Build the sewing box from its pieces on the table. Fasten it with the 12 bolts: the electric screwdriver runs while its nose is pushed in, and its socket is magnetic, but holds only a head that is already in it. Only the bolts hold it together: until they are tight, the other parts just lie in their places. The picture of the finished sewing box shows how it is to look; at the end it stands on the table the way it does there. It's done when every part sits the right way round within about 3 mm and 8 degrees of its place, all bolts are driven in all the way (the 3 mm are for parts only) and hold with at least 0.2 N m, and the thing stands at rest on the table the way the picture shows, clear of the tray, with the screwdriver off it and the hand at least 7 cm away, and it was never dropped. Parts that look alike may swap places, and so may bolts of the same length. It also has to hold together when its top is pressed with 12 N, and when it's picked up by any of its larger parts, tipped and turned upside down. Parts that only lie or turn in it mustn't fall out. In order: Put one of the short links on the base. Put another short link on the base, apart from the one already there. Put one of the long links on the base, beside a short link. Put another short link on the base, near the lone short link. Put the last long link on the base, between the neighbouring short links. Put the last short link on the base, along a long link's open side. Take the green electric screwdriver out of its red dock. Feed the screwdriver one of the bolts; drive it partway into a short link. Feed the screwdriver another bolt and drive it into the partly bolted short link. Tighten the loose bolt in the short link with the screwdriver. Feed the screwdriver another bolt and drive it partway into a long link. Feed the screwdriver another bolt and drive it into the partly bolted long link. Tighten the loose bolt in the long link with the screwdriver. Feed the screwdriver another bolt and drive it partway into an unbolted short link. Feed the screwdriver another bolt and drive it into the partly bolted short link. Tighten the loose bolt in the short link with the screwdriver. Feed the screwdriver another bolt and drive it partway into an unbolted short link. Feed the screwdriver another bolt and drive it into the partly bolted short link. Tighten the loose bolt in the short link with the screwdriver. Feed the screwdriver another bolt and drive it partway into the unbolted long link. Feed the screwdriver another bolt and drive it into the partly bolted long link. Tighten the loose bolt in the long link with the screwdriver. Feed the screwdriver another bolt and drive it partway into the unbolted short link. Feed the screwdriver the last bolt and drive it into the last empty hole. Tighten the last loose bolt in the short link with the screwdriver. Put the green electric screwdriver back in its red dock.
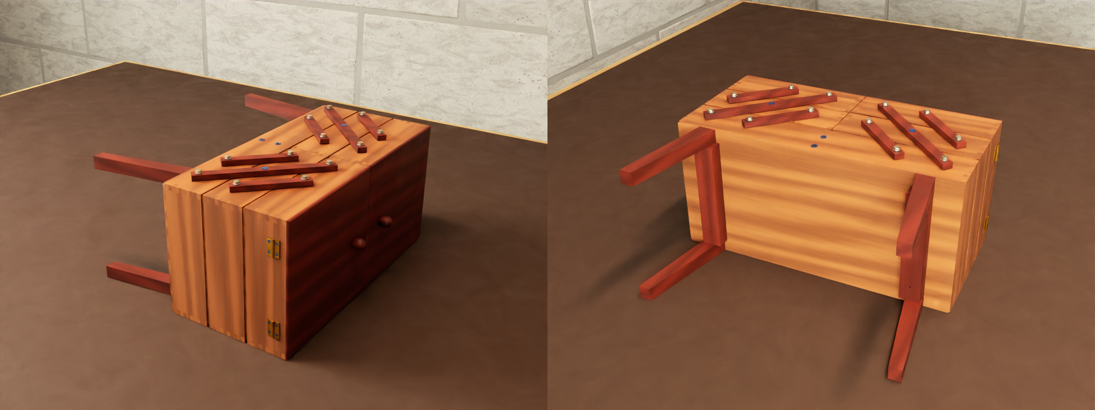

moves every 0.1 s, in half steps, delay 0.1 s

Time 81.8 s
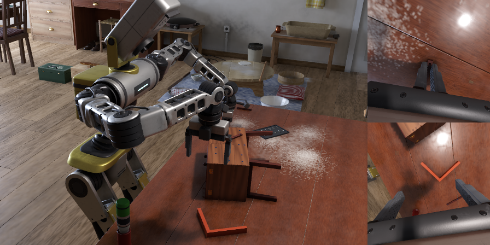C524 R523658543500600501593500464110e469610495 L556715710499600500485500401009e499622733

hold
hold
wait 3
R500500500499502502500
hold
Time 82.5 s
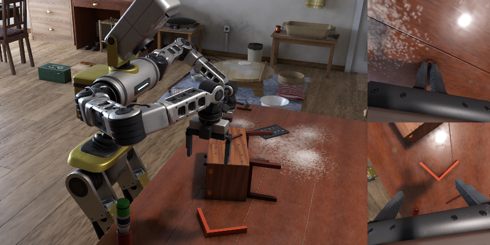C524 R523658543501600500593499463110e469609496 L556715710499600500485500401009e500622733

R500500500500500500500
R502498501504500498500 L500498500
R503496507512500496500 L501492498
R506492513524500491460 L501480491500504500500
